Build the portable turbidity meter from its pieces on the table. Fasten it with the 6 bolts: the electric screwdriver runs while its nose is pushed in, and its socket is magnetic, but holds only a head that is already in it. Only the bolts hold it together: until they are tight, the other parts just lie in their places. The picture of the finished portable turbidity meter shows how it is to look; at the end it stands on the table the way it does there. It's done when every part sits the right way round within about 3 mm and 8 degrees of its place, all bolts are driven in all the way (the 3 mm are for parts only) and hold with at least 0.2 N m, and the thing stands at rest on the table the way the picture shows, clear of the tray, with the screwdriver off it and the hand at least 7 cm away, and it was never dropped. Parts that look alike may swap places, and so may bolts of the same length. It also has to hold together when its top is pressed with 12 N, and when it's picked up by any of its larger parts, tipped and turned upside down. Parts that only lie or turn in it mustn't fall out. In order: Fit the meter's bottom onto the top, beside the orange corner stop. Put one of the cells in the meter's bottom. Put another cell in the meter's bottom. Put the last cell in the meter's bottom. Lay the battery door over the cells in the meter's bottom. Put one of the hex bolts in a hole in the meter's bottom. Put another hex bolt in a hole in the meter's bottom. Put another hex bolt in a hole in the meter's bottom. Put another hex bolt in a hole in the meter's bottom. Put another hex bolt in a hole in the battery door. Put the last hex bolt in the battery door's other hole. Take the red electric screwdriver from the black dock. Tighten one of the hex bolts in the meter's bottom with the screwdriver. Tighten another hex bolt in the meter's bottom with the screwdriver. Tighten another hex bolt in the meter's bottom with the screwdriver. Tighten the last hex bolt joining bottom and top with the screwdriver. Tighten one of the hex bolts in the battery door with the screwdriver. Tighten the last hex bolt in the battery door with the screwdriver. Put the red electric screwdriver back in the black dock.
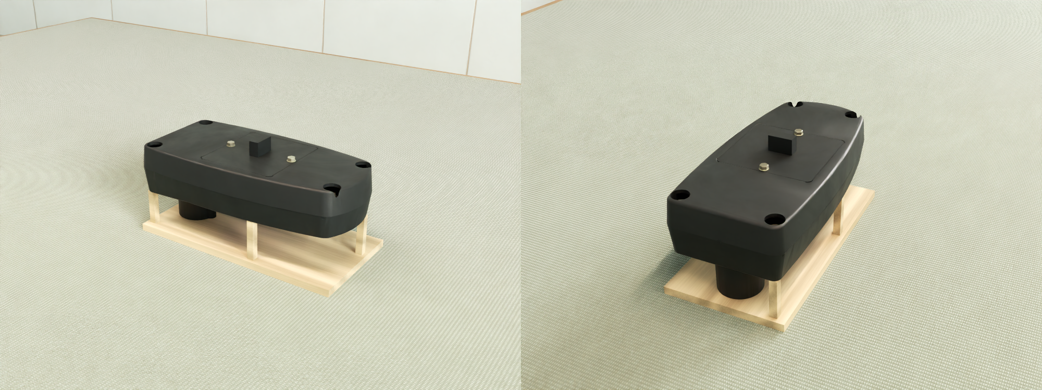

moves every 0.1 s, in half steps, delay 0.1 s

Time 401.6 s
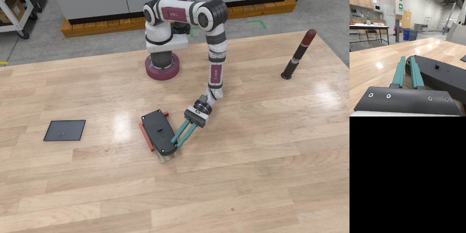C556 R494653326441513420420500559014

hold
hold
hold
hold
hold
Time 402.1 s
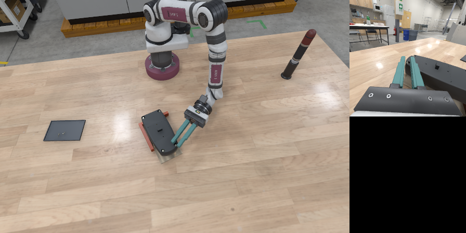C556 R494653326441513420420500559014

hold
hold
hold
hold
hold
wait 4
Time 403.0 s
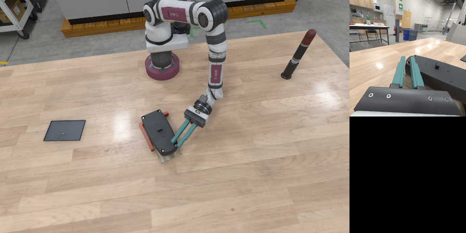C556 R494653326441513420420500559014

hold
hold
hold
hold
hold
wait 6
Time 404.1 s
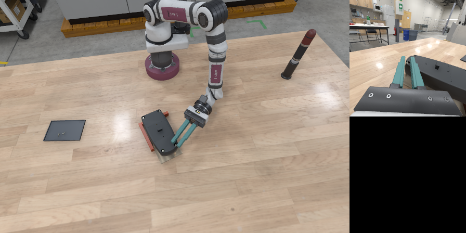C556 R494653326441513420420500559014

hold
hold
hold
hold
hold
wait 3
